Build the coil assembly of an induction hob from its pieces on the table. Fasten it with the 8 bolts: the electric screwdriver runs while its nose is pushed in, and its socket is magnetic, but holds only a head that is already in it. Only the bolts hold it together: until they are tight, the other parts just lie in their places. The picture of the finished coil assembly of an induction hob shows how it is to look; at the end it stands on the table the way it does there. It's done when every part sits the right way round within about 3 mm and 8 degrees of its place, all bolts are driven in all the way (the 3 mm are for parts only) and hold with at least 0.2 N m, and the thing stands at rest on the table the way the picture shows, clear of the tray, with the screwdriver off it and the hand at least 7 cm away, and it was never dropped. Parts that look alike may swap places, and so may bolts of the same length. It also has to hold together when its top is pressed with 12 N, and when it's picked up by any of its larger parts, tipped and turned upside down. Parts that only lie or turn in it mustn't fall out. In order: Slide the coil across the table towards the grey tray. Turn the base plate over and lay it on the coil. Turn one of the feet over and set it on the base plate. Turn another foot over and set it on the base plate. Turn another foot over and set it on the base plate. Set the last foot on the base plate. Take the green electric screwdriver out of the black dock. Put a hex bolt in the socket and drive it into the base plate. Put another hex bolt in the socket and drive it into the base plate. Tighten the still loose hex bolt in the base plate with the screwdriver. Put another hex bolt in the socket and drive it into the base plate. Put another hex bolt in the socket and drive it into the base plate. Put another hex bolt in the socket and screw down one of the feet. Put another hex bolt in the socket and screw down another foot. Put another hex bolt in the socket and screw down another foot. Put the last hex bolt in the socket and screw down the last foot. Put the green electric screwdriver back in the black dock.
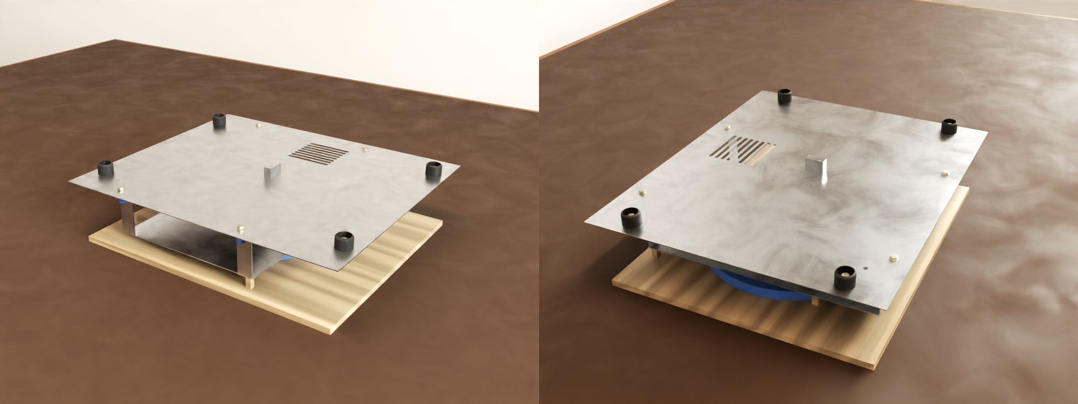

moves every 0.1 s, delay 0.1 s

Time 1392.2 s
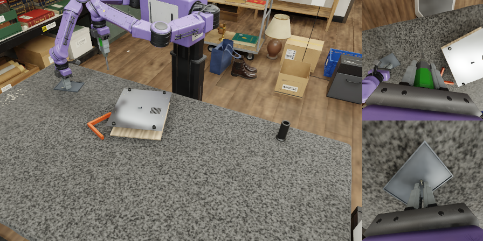C541 R341731583497600498573501432004e370620640 L406668575501600502569500427033e482630542

R500500500500500500497 L496497502
L496497501
L496496502
L496497503
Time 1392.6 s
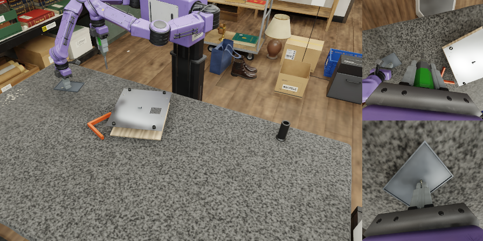C541 R341731583497600498573501432002e370621640 L405667576501600502569500427033e480629544

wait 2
L500499500
hold
R500497500
R500492501
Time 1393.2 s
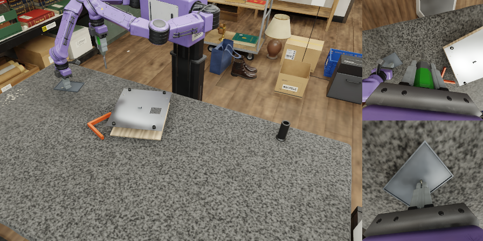C541 R341731583497600498573501432002e370621640 L404666576501600502569500427033e480629545

R500482501
R500472501
R504462500501504497500e500480514
R510456501502510492500
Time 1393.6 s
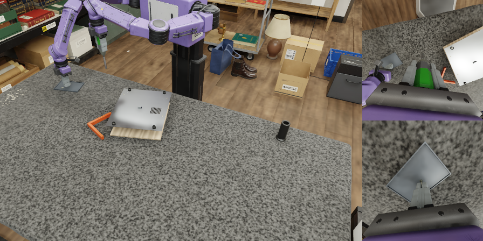C541 R341726583497600498573500432002e370617642 L404666576501600502569500427033e479629545

R519461502503517485500
R527473503505524480500
R532484503506528476500
R533489502506530474500
